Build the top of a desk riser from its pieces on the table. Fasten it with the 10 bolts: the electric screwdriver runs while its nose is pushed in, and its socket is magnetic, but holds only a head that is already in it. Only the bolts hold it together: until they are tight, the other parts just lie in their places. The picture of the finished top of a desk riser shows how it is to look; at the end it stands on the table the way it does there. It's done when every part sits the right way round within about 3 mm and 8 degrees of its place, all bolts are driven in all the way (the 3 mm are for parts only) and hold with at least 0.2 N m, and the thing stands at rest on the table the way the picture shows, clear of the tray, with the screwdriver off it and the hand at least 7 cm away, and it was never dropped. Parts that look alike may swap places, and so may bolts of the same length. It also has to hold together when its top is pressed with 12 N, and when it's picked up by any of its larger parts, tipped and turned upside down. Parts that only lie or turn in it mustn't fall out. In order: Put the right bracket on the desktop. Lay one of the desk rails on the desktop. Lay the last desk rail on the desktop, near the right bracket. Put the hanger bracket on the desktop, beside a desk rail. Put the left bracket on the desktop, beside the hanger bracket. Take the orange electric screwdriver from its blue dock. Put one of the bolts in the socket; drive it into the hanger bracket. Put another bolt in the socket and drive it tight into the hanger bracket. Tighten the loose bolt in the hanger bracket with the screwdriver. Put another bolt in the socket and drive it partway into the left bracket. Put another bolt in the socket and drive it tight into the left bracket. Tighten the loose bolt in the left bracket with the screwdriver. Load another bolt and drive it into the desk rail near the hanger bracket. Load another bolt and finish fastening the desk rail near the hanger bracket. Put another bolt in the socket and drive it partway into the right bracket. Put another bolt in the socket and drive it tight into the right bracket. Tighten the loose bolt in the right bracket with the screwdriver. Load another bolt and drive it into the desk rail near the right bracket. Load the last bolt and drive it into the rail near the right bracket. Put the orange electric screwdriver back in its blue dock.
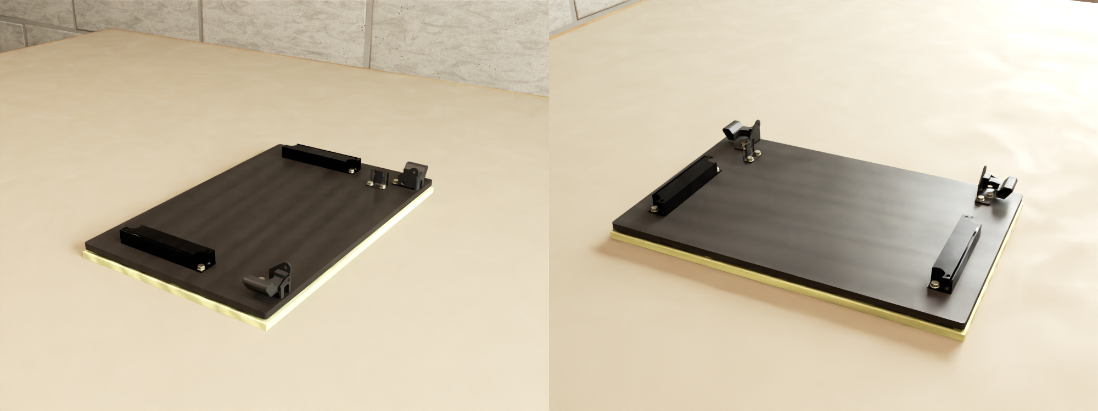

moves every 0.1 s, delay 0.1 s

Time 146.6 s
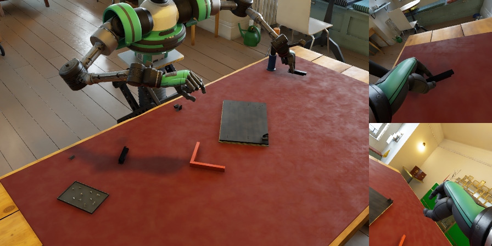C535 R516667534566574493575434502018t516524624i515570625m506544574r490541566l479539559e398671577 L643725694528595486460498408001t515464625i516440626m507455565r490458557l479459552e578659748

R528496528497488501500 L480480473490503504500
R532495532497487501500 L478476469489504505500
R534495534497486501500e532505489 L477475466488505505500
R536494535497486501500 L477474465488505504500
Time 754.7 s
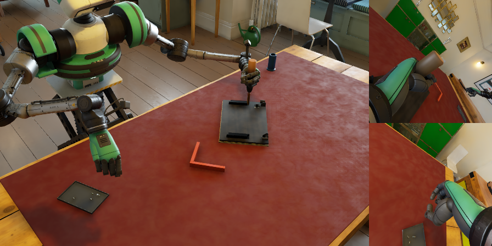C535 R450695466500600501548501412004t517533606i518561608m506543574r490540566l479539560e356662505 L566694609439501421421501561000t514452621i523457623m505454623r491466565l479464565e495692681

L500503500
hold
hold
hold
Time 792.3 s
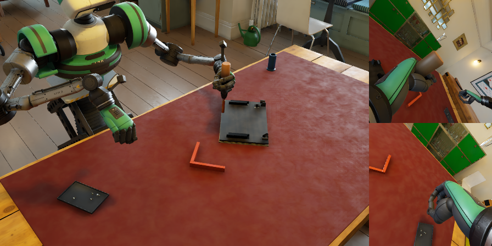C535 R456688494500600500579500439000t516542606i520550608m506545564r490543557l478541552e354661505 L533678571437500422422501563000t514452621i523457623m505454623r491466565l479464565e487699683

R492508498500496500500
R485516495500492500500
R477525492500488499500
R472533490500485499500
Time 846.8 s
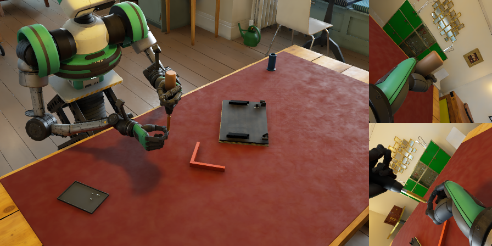C535 R491698519600496506506506400000t518539606i520551608m507544570r490541562l479540557e362719558 L487654503471499404405494529000t514451621i523457623m505454623r491466565l479464565e485704624

hold
R499498500
hold
R500498500
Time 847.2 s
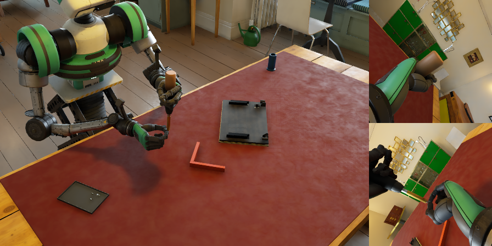C535 R490697519600496506506506400000t518539606i520551608m507544570r490541562l479540557e362719558 L487654503471499404405494529000t514451621i523457623m505454623r491466565l479464565e485704624

hold
R500498500
hold
hold
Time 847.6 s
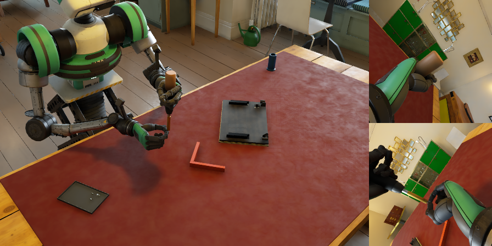C535 R491697518600496506506506400000t518538606i520551608m507544570r490541562l479540557e362718557 L487654503471499404405494529000t514451621i523457623m505454623r491466565l479464565e485704624

R500499501
R500498501
hold
R500500500
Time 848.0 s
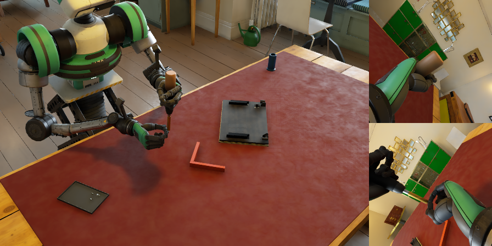C535 R491696519600496506506506400000t518539606i520550608m507544570r490541562l479540557e362718557 L487654503471499404405495529000t514451621i523457623m505454623r491466564l479464565e485704624

R500503500
R499505500
R499505501
R499505501
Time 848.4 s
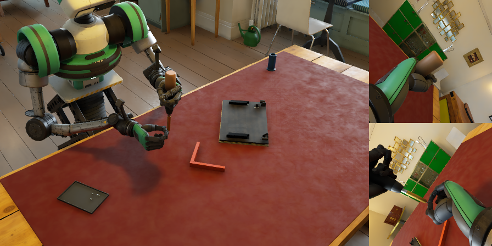C535 R490698519600496506506506400000t518539606i520550608m507544570r490541562l479540557e362719558 L487654503471499404405495529000t514451621i523457623m505454623r491466565l479464565e485704624

hold
R500501500
hold
hold
hold
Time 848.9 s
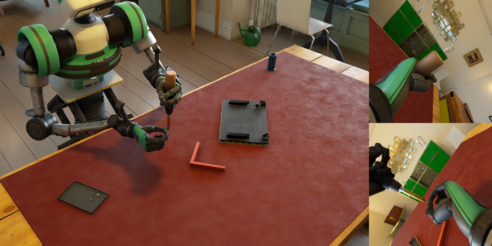C535 R491699519600496506506506400000t518539606i520550608m507544570r490541562l479540557e362719559 L487654503471499404405494529000t514451621i523457623m505454623r491466564l479464565e485704624

hold
hold
hold
hold
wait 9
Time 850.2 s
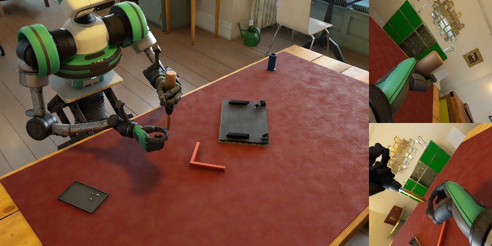C535 R490699519600496506506506400000t518539606i520550608m507544570r490541562l479540557e362719559 L487654503471499404405494529000t514451621i523457623m505454623r491466565l479464565e485704624

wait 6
Ri500499499
R493500500t500501500i500501500
R484502499i499501500m499500504r500499504l500499503
R475504496500500504500t499500500i499500500
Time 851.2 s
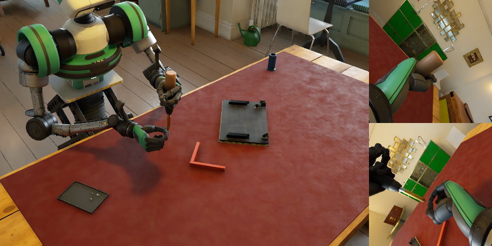C535 R490699519600496506506506400000t518539606i520550608m507544570r490541562l479540557e361719559 L487654503471499404405494529000t514451621i523457623m505454623r491466565l479464565e485704624

R471506492499500509500t500505498i500494497m500500502r500500502l500499501
R471506488499500514500t501511493i502488492m500500497r500500498l500501498e467483464 L504500502501499499500
R474507486499500518500t503517488i504484487r500500497l501500497 L513503505501498499500
R476507486498499520500t503518488i504484488m500500497r500500497l501501497 L525506510501496499500e509500514
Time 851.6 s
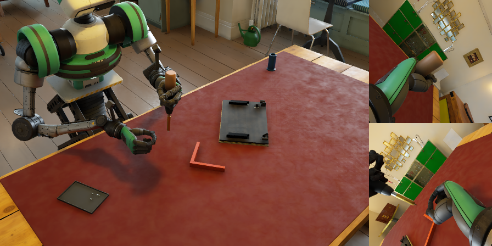C535 R479702515600507505505506400000t517540606i519550607m506543572r490540565l478539558e349715552 L487654504471499404404495529000t514451621i523457623m505454623r491466564l479464565e485705624

R477508486498499520500m500500497r500500497 L535509514501495499500
R477507486499499520500t503518488m500500497r500500497l501501498 L542511518500493499500
R477506486499500520500t503517489i503486489m500500497r500500497l500500498 L545512519500493499500e509501523
R477507485498500520500t503516490i503487490m500500497r500501497l500500498 L546512519501493499500
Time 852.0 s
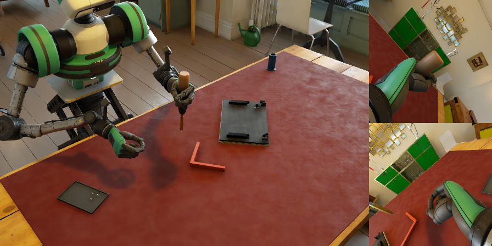C535 R468707509593535506504505400000t517540606i520549607m506543568r490540561l479540555e339705537 L501658509478499402403496522000t514451621i523457623m505454623r491466564l479464565e488705631

R477508485498499520500m500500497l500500498e489474477 L546512518501492499500e508498520
R478508485499499520500m500501498r500501498l500501498 L545512518501492499500
R478508486499499520500r500501499 L546512518501493499500
R478509486499499520500m500501499 L547512519501493499500e506498516
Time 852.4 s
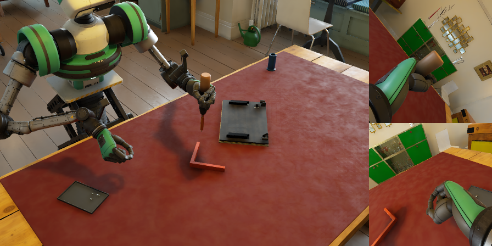C535 R459711503580560505503504400000t517540606i520550607m506544565r490541558l479541552e335694527 L521664516488500401401497512000t514451621i523457623m505454623r491466564l479464565e491705640

R478509486498500520500r499501499 L547513519500492499500e505498514
R479509485498500520500 L546512519500492499500
R479509485499499520500 L546511519501492500500
R479510485499499520500 L547510519501492499500e505496507
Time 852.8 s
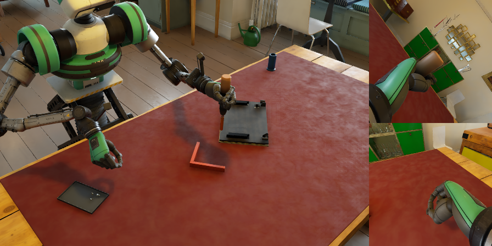C535 R449716497560580504503502400000t517540606i520550607m506545564r490542557l478541552e334688522 L541669524499499400400498501000t514451621i523457623m505454623r491466564l479464565e493704646

R479510486499500520500 L547511519501492499500
R479511486498500520500 L547511519501492499500e505496503
R479511486498500519500 L546511519501492499500
R479512486499499520500 L546510520500492499500e505495499
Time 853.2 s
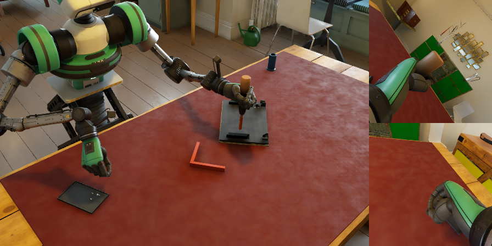C535 R439721491534594502503501400000t517540606i520550607m506545564r489542557l478541552e336685519 L561674532510500400400500490000t514451621i523457623m505454623r491466564l479464565e495703648

R479511486499499520500 L545510520500492499500
R481511488499500518500 L541510518501493500500
R485509490499500514500 L533512513501494500500
R491505493499500509500 L522515508501496500500
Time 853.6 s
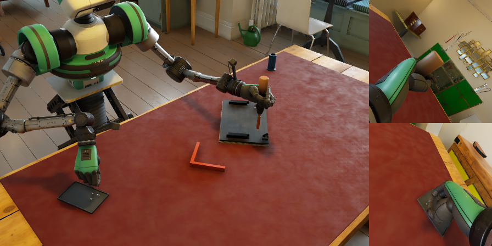C535 R430726485508600501504501400000t517540606i520550607m506545564r489542557l478541552e339684517 L580679540520499402402501480000t514451621i523457623m505454623r491466564l479464565e497701647

L509520504
R498500500 L502519502501498500500
L499515500
L499507500
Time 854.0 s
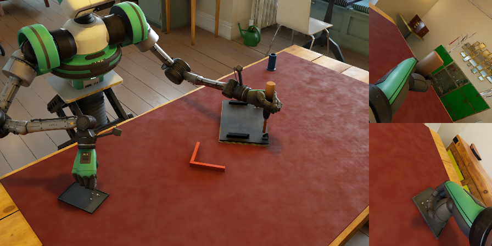C535 R427728483500600500504500400000t517540606i520550607m506545564r489542557l478541552e340684517 L586687543523500403403501477000t514451621i523457623m505454623r491466564l479464565e494703644

L499503500
hold
hold
hold
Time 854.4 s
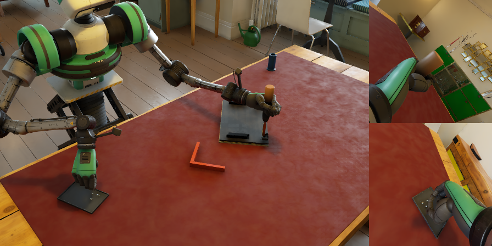C535 R427728483500600500504500400000t517540606i520550607m506545564r489542557l478541552e340684517 L586689542524500403403501476000t514451621i523457623m505454623r491466564l479464565e493704643

hold
hold
hold
hold
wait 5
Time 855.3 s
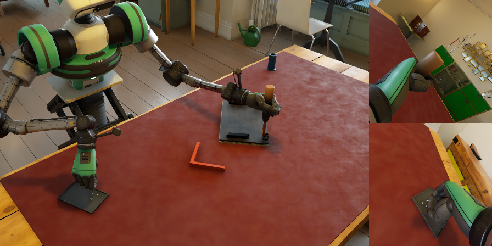C535 R427728483500600500504500400000t517540606i520550607m506545564r489542557l478541552e340684517 L586689542524500403403501476000t514451621i523457623m505454623r491466564l479464565e493704643

hold
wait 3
L500500500
L500503500
L500504499
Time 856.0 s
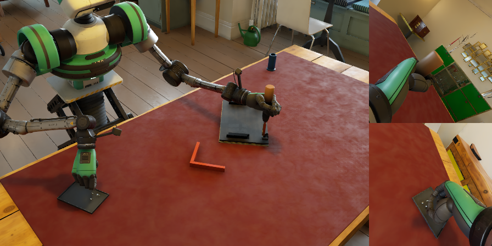C535 R427728483500600500504500400000t517540606i520550607m506545564r489542557l478541552e340684517 L586690542524500403403501476000t514451621i523457623m505454623r491466564l479464565e493704643

L501504499
hold
L502500500
hold
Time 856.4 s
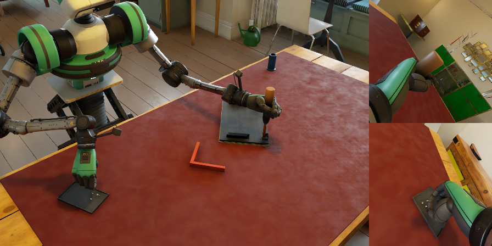C535 R427728483500600500504500400000t517540606i520550607m506545564r489542557l478541552e340684517 L587691542524500403403501476000t514451621i523457623m505454623r491466564l479464565e492704641

hold
L500499500
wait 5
L499499500
hold
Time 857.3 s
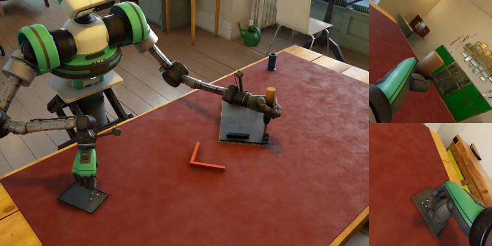C535 R427728483500600500504500400000t517540606i520550607m506545564r489542557l478541552e340684517 L587692542524500403403501476000t514451621i523457623m505454623r491466564l479464565e493704641

L498499500
L499499499
hold
hold
L500499500
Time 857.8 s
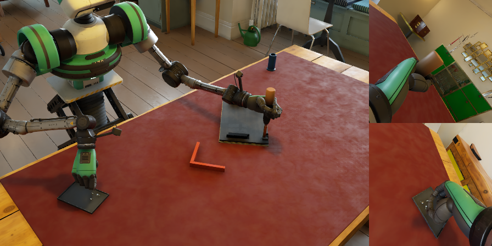C535 R427728483500600500504500400000t517540606i520550607m506545564r489542557l478541552e340684517 L587692542524500403403501476000t514451621i523457623m505454623r491466564l479464565e492704641

hold
L500499501
hold
L499499501
L499499501
hold
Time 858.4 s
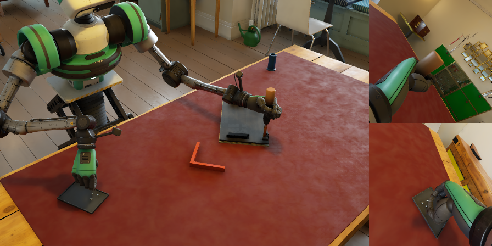C535 R427728483500600500504500400000t517540606i520550607m506545564r489542557l478541552e340684517 L587692542524500403403501476000t514451621i523457623m505454623r491466564l479464565e492704641

hold
hold
hold
hold
L500499500
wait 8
L499499501
L499500501
hold
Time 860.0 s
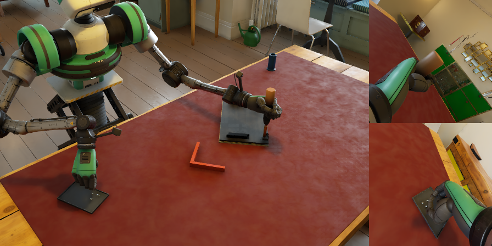C535 R427728483500600500504500400000t517540606i520550607m506545564r489542557l478541552e340684517 L587692542524500403403501476000t514451621i523457623m505454623r491466564l479464565e492704641

L499500499
hold
L500499499
L501499500
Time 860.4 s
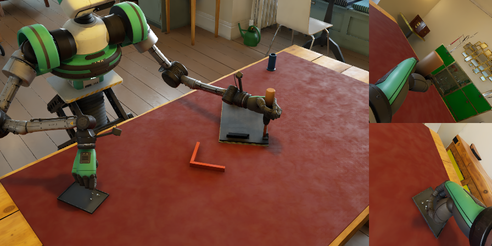C535 R427728483500600500504500400000t517540606i520550607m506545564r489542557l478541552e340684517 L587693542524500403403501476000t514451621i523457623m505454623r491466564l479464565e492704641

hold
L500500501
L500500501500501500500
L499499502
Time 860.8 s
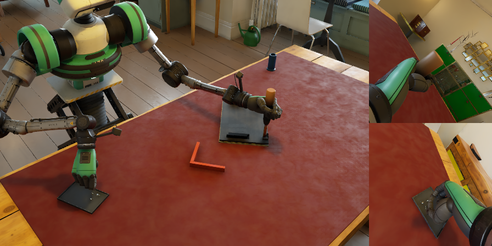C535 R427728483500600500504500400000t517540606i520550607m506545564r489542557l478541552e340684517 L587693542524500403403501476000t514451621i523457623m505454623r491467564l479464565e493704641

L499499501500500500500
hold
L499500499
hold
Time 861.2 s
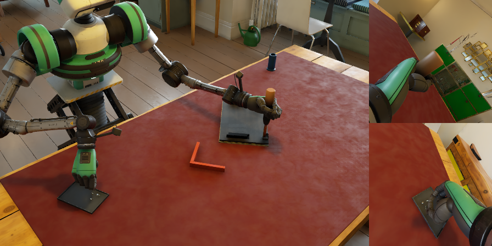C535 R427728483500600500504500400000t517540606i520550607m506545564r489542557l478541552e340684517 L587693542524500403403501476000t514451621i523457623m505454623r491467564l479464565e492704641

L499500499
L500500499
hold
L500501500
L500502500
L501503500
L501505500
L500505499
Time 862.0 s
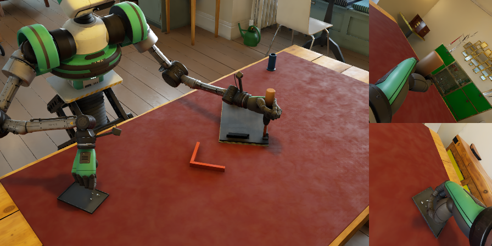C535 R427728483500600500504500400000t517540606i520550607m506545564r489542557l478541552e340684517 L587693542524500403403501476000t514451621i523457623m505454623r491467564l479464565e493704641

L500505500
hold
hold
hold
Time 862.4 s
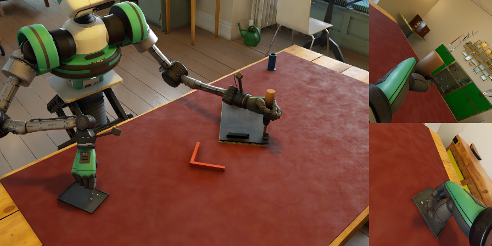C535 R427728483500600500504500400000t517540606i520550607m506545564r489542557l478541552e340684517 L587694542524501403403501476000t514451621i523457623m505454623r491467564l479464565e492704641

hold
hold
hold
hold
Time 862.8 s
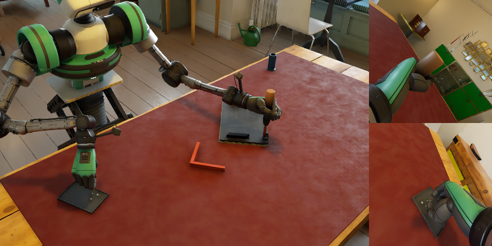C535 R427728483500600500504500400000t517540606i520550607m506545564r489542557l478541552e340684517 L587694542524501403403501476000t514451621i523457623m505454623r491467564l479464565e492704641

hold
hold
hold
L500504500
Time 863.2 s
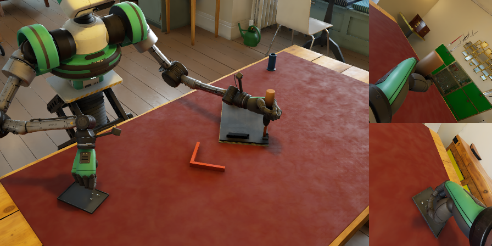C535 R427728483500600500504500400000t517540606i520550607m506545564r489542557l478541552e340684517 L587694542524501403403501476000t514451621i523457623m505454623r491467564l479464565e492704641

hold
hold
L501504500
L501503500
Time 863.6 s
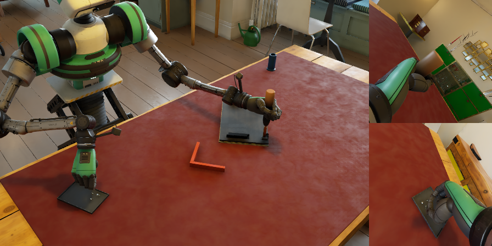C535 R427728483500600500504500400000t517540606i520550607m506545564r489542557l478541552e340684517 L587694542524501403403501476000t514451621i523457623m505454623r491467564l479464565e492704641

L500501500
L500499500
hold
hold
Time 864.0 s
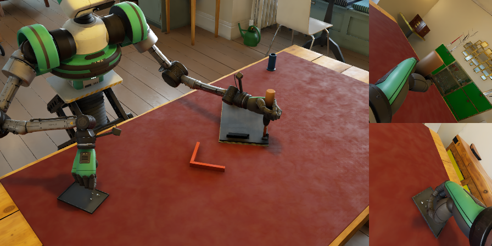C535 R427728483500600500504500400000t517540606i520550607m506545564r489542557l478541552e340684517 L587694542524501403403501476000t514451621i523457623m505454623r491467564l479464565e492704641

hold
hold
hold
hold
hold
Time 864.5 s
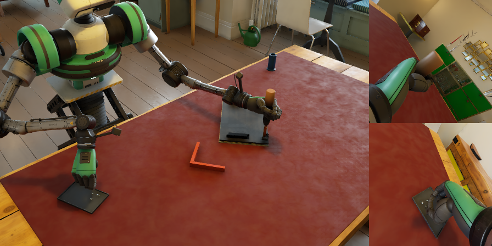C535 R427728483500600500504500400000t517540606i520550607m506545564r489542557l478541552e340684517 L587693542524501403403501476000t514451621i523457623m505454623r491467564l479464565e492704641

hold
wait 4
L498500501499500499500
L495499501498500497500
L489498502498500493500
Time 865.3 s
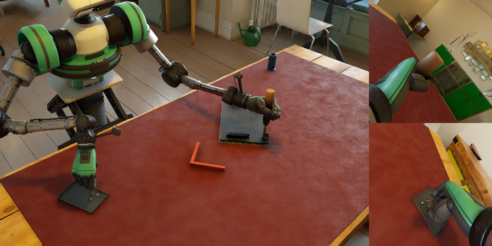C535 R427728483500600500504500400000t517540606i520550607m506545564r489542557l478541552e340684517 L587693542523500403403502477000t514451621i523457623m505454623r491467564l479464565e492704641

L484497503497500489500
L481497504496500486500
L480498505496500486500
L480499505496500486500
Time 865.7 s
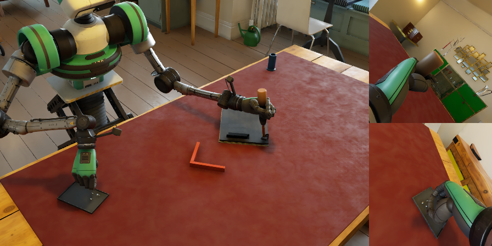C535 R427728483500600500504500400000t517540606i520550607m506545564r489542557l478541552e340684517 L580693543523493403404517476000t514451621i523457623m505454623r491467564l479464565e483710637

L480500505496500486500e469509478
L481501505496500487500
L484501503497500489500
L490498502498500493500
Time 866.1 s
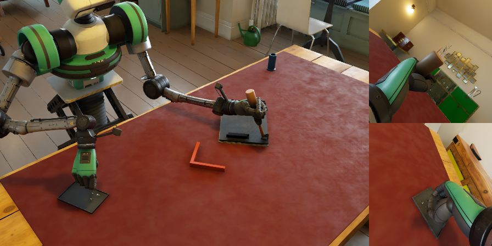C535 R427728483500600500504500400000t517540606i520550607m506545564r489542557l478541552e340684517 L572693545521484403409533475000t514451621i523457623m505454623r491467564l479464565e471714630

L496494501
L499487501
L500479500
L499476500
